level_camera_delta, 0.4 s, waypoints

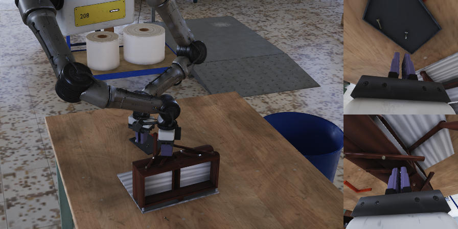R 5 992 1614, 0 100 1, 7 -1 100, 6. L -99 1113 1905, 0 100 1, 90 0 -43, 10. Base. Camera 1174, 1 46 89, 100 -2 0

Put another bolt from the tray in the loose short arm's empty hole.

R499501499500603501494 L500500500 B500500500
